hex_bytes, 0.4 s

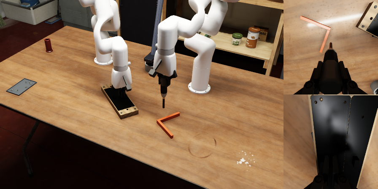R -108 993 1401, 0 100 -1, -90 0 -43, 7. L 104 821 1253, 0 100 0, -77 0 64, 30. Camera 1049, 0 58 81, 100 0 0

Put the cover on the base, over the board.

7FB807803800800800C6F800800800800800800FFF
